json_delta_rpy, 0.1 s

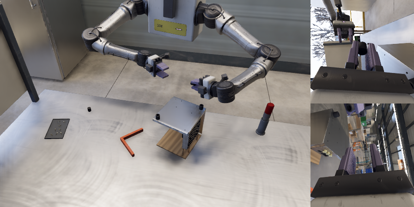R 437 130 300, 42 91 0, -1 0 100, 33. L 442 297 282, -38 -88 -28, 15 24 -96, 19. Base. Camera 1382 562 960, -68 -35 -64, -45 89 -1

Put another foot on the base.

{"right": {"position": {"x": 2.0, "y": 3.3, "z": -0.8}}, "left": {"position": {"x": 4.9, "y": -22.0, "z": 3.9}, "rotation": {"roll": -2.7, "pitch": 1.9, "yaw": -0.4}, "grip": 0.00}}
